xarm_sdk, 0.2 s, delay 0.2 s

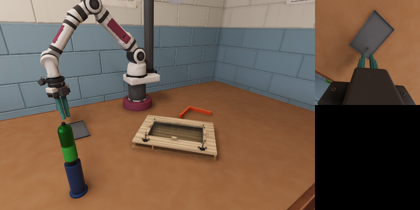R 70 -385 61, 7 5 -100, 56 -83 0, 12. Camera 873 -397 426, -78 48 -40, 52 86 2
arm.set_servo_cartesian([69.8, -384.8, 60.6, -180.0, -4.8, 34.2])
arm.set_gripper_position(128)

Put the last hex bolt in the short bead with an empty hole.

arm.set_servo_cartesian([70.1, -383.8, 25.5, -179.9, -4.9, 30.3])
